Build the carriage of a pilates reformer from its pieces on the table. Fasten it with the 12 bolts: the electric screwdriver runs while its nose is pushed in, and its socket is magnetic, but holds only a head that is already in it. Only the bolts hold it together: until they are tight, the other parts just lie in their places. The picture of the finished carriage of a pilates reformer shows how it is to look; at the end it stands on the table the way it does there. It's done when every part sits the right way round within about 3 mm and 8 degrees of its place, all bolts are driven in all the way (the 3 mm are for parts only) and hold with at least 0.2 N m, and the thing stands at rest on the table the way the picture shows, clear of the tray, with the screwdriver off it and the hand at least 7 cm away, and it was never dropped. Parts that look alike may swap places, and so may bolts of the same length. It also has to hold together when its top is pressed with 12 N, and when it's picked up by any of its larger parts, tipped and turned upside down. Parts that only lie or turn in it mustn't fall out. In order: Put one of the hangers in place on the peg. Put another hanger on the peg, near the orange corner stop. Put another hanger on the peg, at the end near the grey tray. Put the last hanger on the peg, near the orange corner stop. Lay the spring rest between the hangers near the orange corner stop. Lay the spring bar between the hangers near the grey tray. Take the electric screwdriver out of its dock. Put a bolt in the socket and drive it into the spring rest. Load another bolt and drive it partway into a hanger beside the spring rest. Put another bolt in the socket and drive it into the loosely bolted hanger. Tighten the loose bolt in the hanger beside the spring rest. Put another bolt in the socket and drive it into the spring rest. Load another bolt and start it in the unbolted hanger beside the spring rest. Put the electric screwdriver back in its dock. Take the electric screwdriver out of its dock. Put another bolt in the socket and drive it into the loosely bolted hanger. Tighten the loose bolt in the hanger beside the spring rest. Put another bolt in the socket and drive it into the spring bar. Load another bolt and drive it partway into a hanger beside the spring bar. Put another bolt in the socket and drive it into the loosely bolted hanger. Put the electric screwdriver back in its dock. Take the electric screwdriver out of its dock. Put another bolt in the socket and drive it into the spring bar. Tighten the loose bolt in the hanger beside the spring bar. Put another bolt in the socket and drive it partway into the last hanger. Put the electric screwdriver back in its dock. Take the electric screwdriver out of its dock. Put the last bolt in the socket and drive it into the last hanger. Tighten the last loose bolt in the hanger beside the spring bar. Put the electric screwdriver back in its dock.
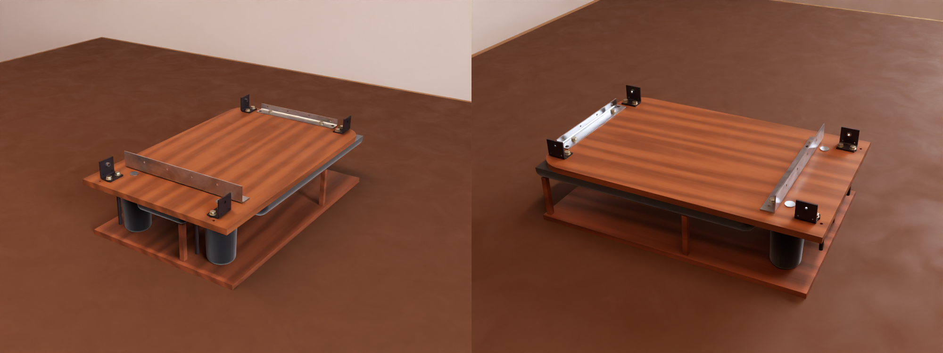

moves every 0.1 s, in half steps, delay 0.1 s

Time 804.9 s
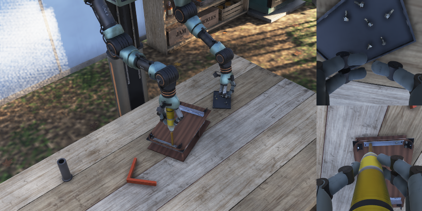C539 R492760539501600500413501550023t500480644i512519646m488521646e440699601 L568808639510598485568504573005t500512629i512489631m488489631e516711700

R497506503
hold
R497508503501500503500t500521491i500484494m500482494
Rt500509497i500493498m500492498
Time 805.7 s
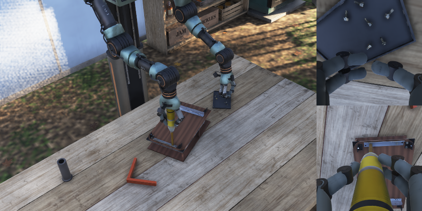C539 R492761539501600500413501549027t500478645i512521646m488524647e440699600 L568808639510598485568504573005t500512629i512489631m488489631e516711700

R497516507
R499518508
R499518508i500498500m500497500
R497518507t500502499i500497499
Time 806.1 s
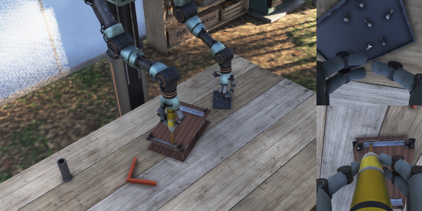C539 R492761540500600499413501549027t500478645i512521646m488523647e441699600 L568808639510598485568504573005t500512629i512489631m488489631e516711699

Rt500502500i500498500m500497499
R495518507t500512496i500491497m500489496
Rt500521491i500483494m500482493
R497518507t500526488i500479492m500478492
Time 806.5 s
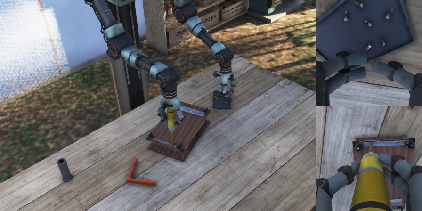C539 R492761540500600499413501550024t500480645i512520646m488522646e441699601 L568808639510598485568504573005t500512629i512489631m488489631e516711699

hold
Ri500480493
hold
hold
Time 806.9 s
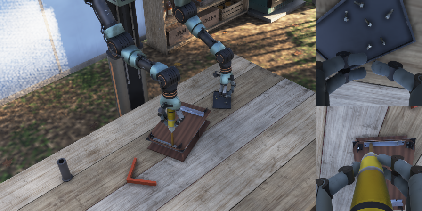C539 R492761540500600499413501550024t500480644i512520646m488522646e441699601 L568808639510598485568504573005t500512629i512489631m488489631e516711699

hold
hold
R495516507
hold
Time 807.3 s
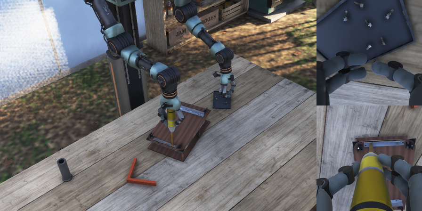C539 R492762540500600499413501549024t500480644i512520646m488522646e441699601 L568808639510598485568504573005t500512629i512489631m488489631e516711699

hold
R497516507
hold
hold
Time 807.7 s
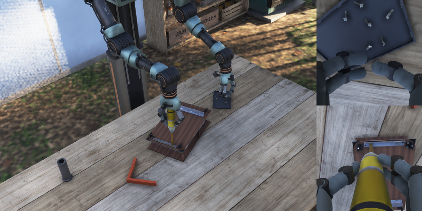C539 R492762540500600499413501549024t500480644i512520646m488522646e441699601 L568808639510598485568504573005t500512629i512489631m488489631e516711700

R497518507
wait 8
R495516507
R495512507
R497506507
R497502507
R497498507
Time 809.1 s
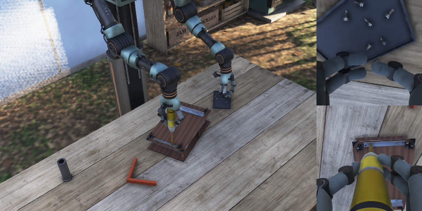C539 R492761540500600499413501550024t500480644i512520646m488522646e440699601 L568808639510598485568504573005t500512629i512489631m488489631e516711700

R497496507
R497498507
hold
R498498506
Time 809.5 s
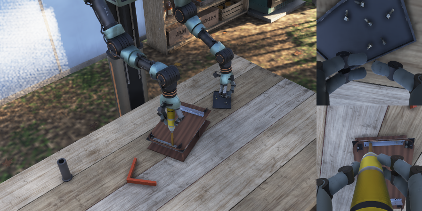C539 R492760540500600499413501550024t500480645i512520646m488522646e440699602 L568808639510598485568504573005t500512629i512489631m488489631e516711700

hold
hold
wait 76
L497502501
L492512503498504499500
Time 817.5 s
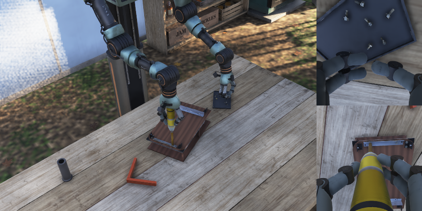C539 R492760540500600499413501549024t500480645i512520646m488521646e440700602 L568808639510598485568504573005t500512629i512489631m488489631e516711700

L490520502498506499500
L491522505500504500500
L497518503500502500500
L497514501
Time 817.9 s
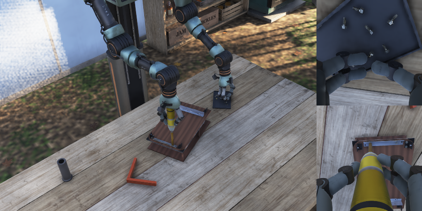C539 R492760540500600499413501549024t500480645i512520646m488521646e440700602 L567813640510598485571504571005t500512629i512489631m488489631e517711698

L500508500t500495500i500505500m500505500
hold
Lt500495500i500504501m500505500
Lt500501500i500499501m500501500
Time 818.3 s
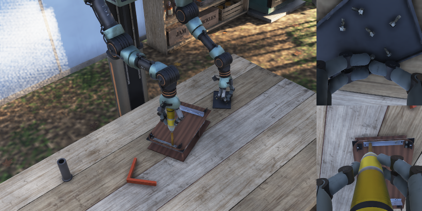C539 R492760540501600499413501549024t500480645i512520646m488521646e440700602 L567814639510598484571504571000t500508629i512493630m488493631e518710697

Lt500498499i500501500m500502499
Lt500496497i500503499m500503498
Lt500495497i500504499m500504498
L498500504i500503499
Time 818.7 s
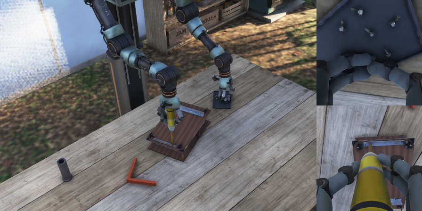C539 R492760540500600499413501549024t500480645i512520646m488521646e440700602 L567814639510598484571504571000t500505628i512495629m488496630e518710697

Lt500499500i500501501m500501500
Li500501500
hold
hold
